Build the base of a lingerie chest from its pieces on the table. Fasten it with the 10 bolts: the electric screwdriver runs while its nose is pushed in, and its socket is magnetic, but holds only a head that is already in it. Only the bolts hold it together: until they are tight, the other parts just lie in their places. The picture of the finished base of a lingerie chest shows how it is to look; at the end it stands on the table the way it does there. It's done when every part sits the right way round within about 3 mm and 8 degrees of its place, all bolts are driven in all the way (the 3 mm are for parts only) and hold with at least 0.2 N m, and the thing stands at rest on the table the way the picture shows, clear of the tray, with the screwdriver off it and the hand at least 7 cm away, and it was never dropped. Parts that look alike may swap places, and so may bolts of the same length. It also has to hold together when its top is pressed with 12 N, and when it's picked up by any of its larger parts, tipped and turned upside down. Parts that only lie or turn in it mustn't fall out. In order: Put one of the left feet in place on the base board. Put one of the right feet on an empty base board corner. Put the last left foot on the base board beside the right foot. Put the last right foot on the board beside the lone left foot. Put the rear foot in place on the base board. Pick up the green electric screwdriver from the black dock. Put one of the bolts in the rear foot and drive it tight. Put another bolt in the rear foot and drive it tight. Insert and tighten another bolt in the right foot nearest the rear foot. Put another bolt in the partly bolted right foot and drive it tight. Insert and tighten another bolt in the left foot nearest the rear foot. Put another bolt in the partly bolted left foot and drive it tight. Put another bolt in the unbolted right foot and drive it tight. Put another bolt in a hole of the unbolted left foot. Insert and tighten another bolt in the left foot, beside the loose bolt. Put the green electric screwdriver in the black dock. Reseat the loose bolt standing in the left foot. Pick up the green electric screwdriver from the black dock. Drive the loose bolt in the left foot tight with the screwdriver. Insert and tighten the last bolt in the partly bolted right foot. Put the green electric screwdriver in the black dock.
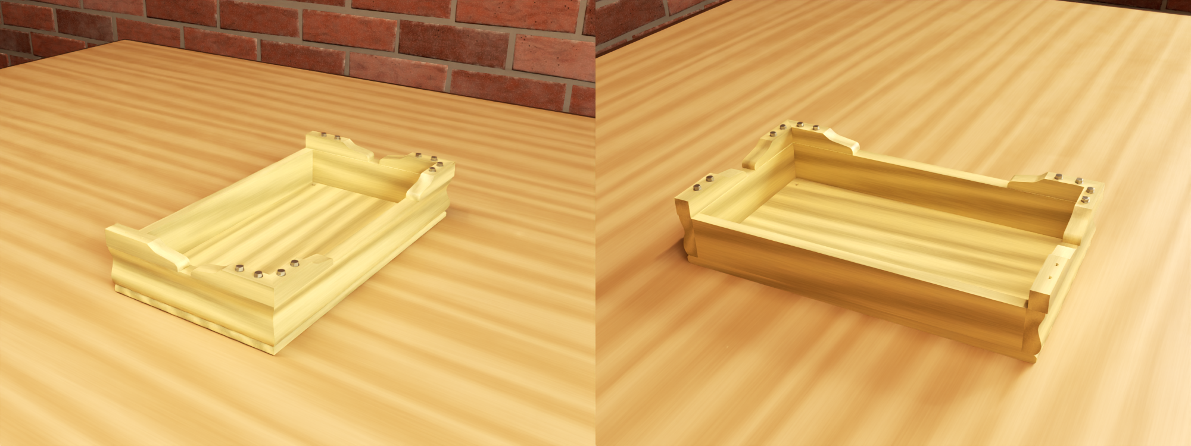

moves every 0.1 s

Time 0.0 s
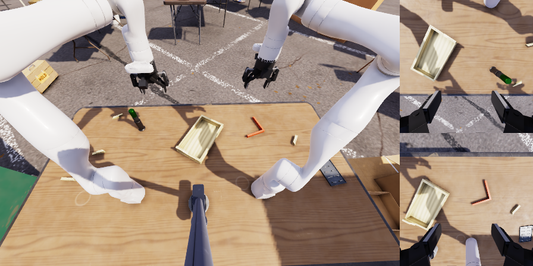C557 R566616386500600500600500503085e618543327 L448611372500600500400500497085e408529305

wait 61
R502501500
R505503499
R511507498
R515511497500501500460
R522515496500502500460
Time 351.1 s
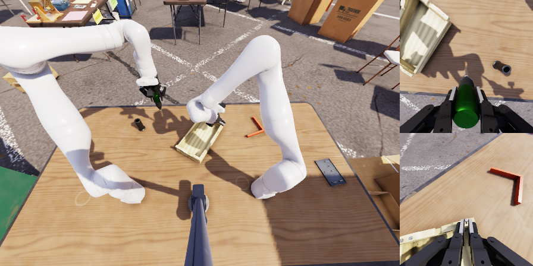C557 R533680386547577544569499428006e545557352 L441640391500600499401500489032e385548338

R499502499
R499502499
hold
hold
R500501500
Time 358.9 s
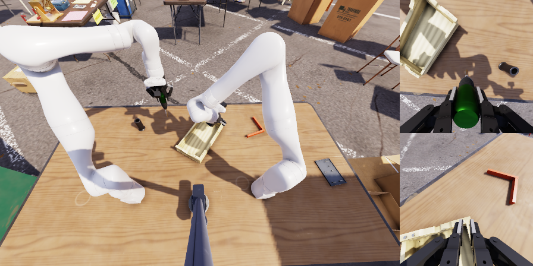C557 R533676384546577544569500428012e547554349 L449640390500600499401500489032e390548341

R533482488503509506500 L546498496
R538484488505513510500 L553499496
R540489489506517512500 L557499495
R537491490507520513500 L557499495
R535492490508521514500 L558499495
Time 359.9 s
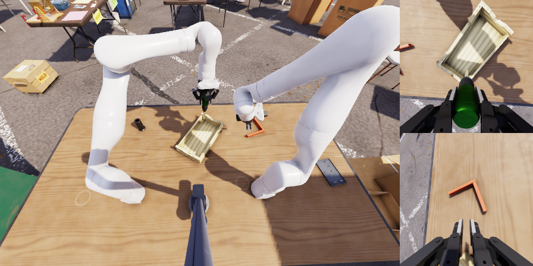C557 R571665373538585536504537407012e578532320 L507640386499600499401499489032e435560355

R536494492506522513500 L552501496
R535494491506523512500 L546501498
R535494490505523512500 L538505501
R536494491505523512500 L530509503
R537495490505524511500 L521511505
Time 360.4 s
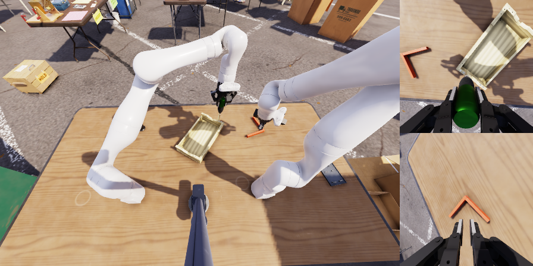C557 R591662367531590530453542422012e584528301 L530643385499600499401499489032e458570355

R536496488505524511500 L514511506
R535498488504523511500 L509509505
R535499487504523510500 L506508504
R535501486503524510500 L504505503
R534502484503525510500 L503503502
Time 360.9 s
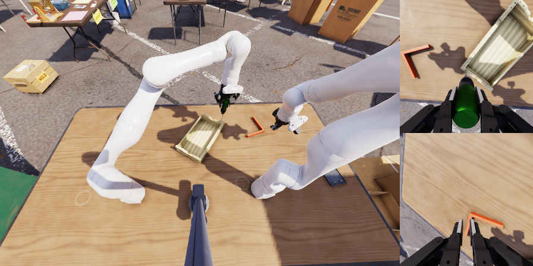C557 R610662360525594524418534454012e583527291 L534647387500600499401500489032e463575355

R533503484503525509500 L502501502
R532504482503524509500 L501502501
R532506481503524509500 L500501501
R532507480502525509500
R530509480501525508500 L500499501
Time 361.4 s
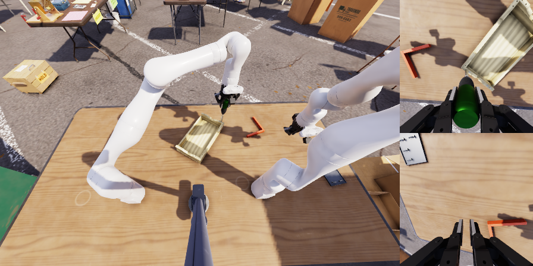C557 R627664351519596518402520497012e586527291 L535648388500600499401500489032e464576356

R529510479501525508500
R528512478501525507500
R529512479501525507500
R529512479501526507500
R529511478500526507500
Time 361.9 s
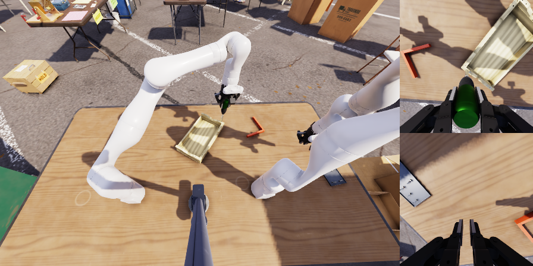C557 R642671339513598513410506543012e596528297 L535648388500600499401500489032e464576356

R528511477500525506500
R528511478499525506500
R527512478499526506500
R528512478499526505500
R528512477498526505500e527509507
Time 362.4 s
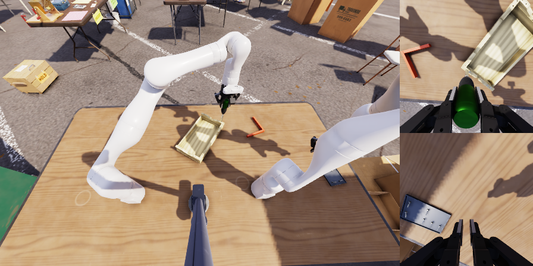C557 R656677328507600507439498579012e609532302 L535648388500600499401500489032e464576356

R528511478498526505500
R528512478498525504500
R529513478498525503500
R528514478498522503500
R527514479498517503500
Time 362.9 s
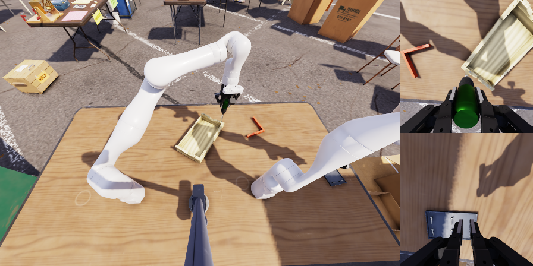C557 R671683316501600502479498598012e624538306 L535648388500600500401500489032e464576356

R522515482498511502500
R519514484498507501500
R515513489499504500500
R512512492
R507511496
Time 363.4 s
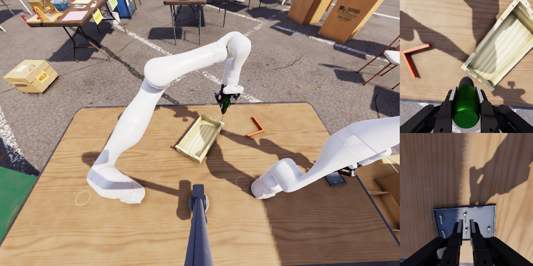C557 R679690310499600500488500599012e635545307 L535648388500600499401500489032e464576356

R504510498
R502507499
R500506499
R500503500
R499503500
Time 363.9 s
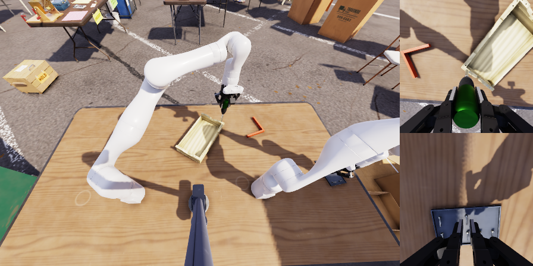C557 R680694309500600500488500599012e638547307 L535648388500600499401500489032e464576356

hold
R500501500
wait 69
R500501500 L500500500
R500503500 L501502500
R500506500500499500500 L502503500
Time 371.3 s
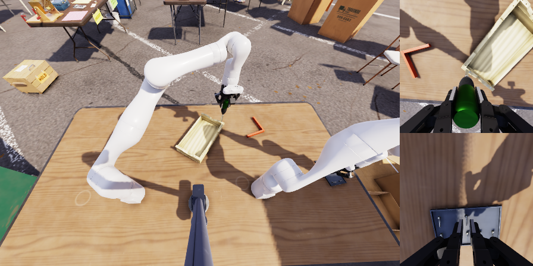C557 R680694309500600500488500599012e639547307 L535648388500600499401500489032e464576356

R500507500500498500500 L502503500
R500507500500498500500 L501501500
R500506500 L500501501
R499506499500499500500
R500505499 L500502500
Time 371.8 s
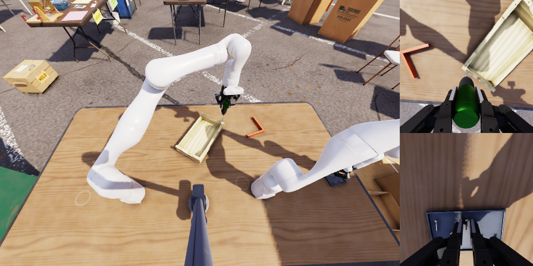C557 R680698309500600500485500599012e642549307 L535650388500600499401500489032e465577356

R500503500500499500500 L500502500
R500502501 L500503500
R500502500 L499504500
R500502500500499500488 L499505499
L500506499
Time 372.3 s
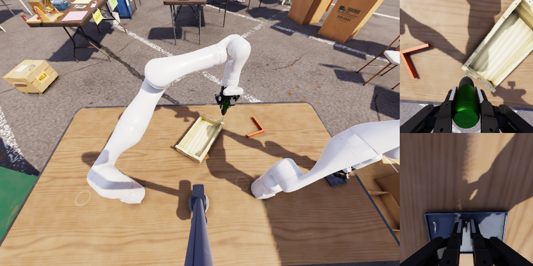C557 R680699309500600500484500599012e642550307 L535650388500600500401500489032e464577356

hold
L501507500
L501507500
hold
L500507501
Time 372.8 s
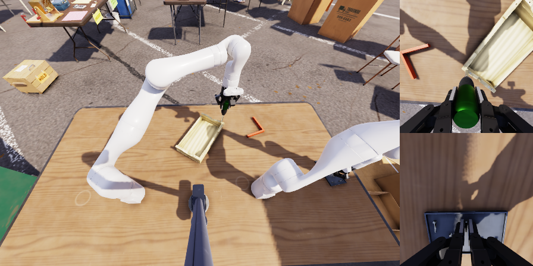C557 R680699309500600500484500599006e642550307 L536651388499600499401499489032e465577356

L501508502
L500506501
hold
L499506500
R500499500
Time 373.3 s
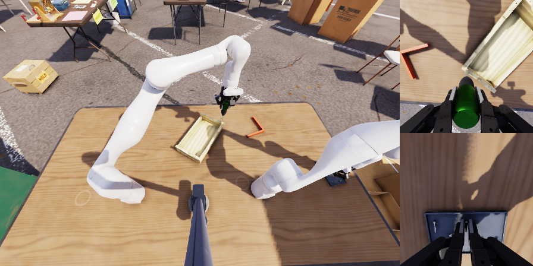C557 R680699309500600500484500599006e642550307 L535652388500600499401500489032e464577356

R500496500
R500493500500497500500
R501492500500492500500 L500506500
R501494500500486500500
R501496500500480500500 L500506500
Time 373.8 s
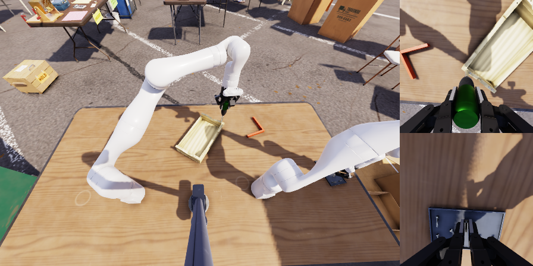C557 R680696309500600500473500596006e641548306 L535652388500600499401500489032e464577356

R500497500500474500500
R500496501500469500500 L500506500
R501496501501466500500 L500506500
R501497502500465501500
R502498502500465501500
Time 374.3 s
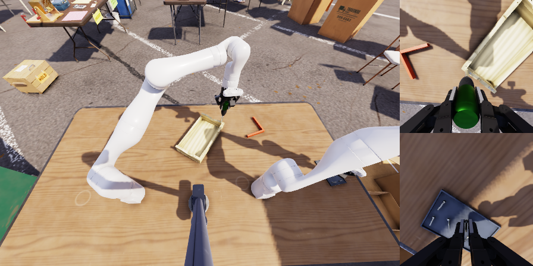C557 R681695309500600500430500571006e641547299 L535652388500600499401500489032e464577356

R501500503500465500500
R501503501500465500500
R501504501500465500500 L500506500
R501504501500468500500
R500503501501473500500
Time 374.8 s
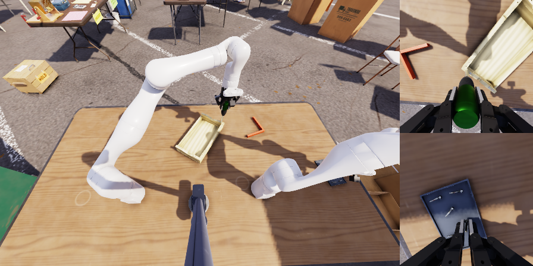C557 R681695310500600499401500514006e644549292 L536652388500600500401500489032e464577356

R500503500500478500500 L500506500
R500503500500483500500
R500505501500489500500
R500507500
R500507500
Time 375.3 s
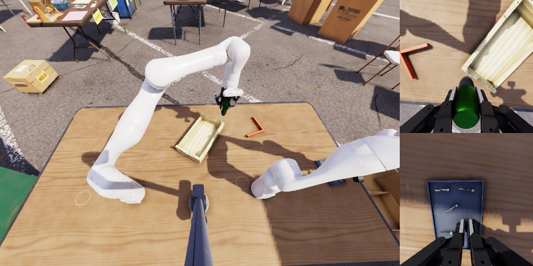C557 R681698310500600500402500482006e646551290 L536652388500600499401500489032e464577357

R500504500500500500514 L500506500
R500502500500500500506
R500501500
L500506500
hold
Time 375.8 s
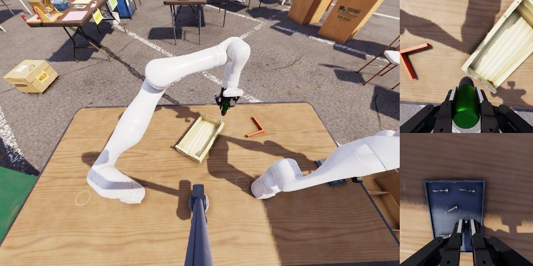C557 R681699310500600500402500482012e647551290 L536653388500600500401500489032e464577357

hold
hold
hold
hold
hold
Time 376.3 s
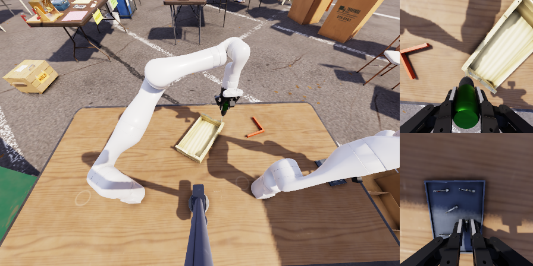C557 R681699310500600500402500482012e647551290 L535653388500600500401500489032e464577357

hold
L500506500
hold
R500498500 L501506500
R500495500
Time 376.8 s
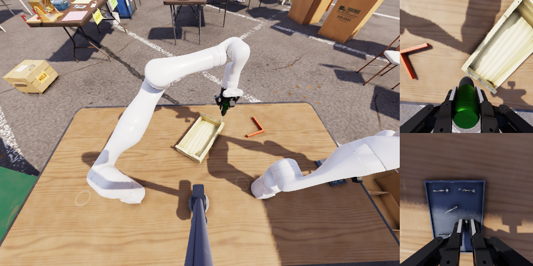C557 R681699310500600500402500482012e647551290 L535653388500600499401500489032e464577357

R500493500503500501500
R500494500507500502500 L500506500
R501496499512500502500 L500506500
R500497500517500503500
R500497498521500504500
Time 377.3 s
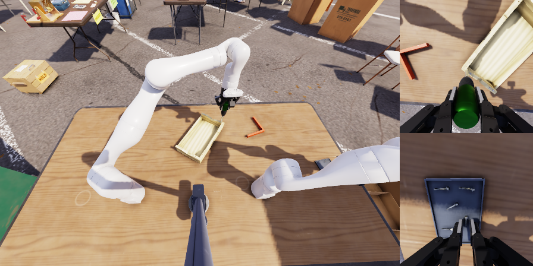C557 R681696310497599515402500482012e647552274 L536653388500600500401500489032e464578357

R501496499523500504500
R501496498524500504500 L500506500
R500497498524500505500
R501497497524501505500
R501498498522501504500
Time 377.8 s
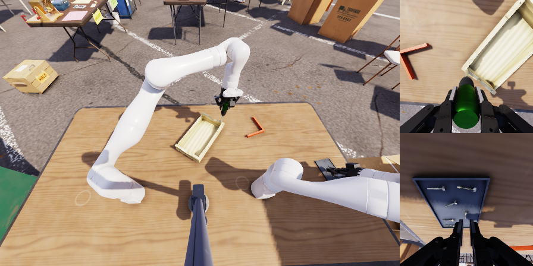C557 R681694309490585552402500482012e647569235 L536653388500600499401500489032e464578357

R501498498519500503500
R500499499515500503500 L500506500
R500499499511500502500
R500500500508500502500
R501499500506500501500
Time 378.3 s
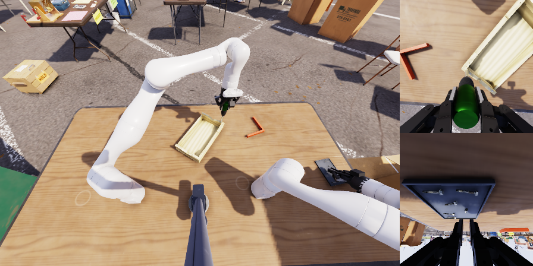C557 R682693309487569571402500482012e645585217 L535653388500600499401500489032e464577357

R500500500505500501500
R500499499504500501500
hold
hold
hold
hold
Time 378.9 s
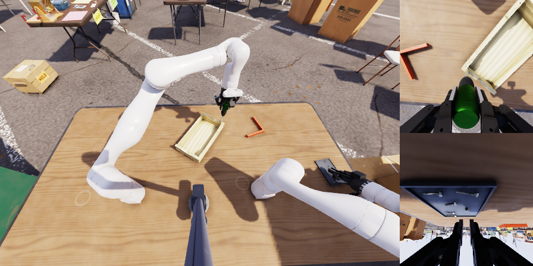C557 R682693308486565575402500482012e644590214 L535653388500600499401500489032e464577357

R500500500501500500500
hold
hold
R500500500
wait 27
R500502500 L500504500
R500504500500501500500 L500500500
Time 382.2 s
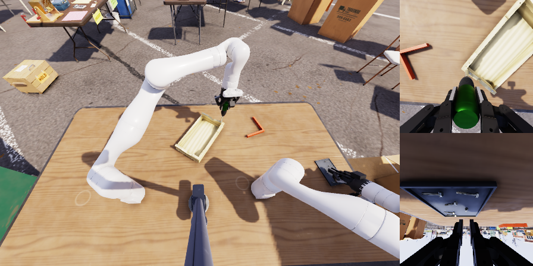C557 R682693308486564575402500482012e644590214 L535653388500600499401500489032e464577357

R500506500 L500498500
R500507500500501500500 L500498500
R500508500500501500500 Le500503502
R500507500500501500500
R500505500500501500500
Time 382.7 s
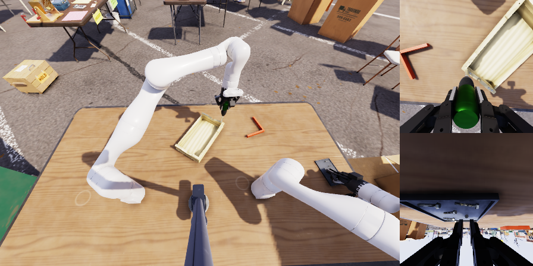C557 R682697308488564576401500484012e645593213 L536652388500600500401500489032e464578357

R500504500
R500503500500501500500
R500502500
R500501500
R500501500
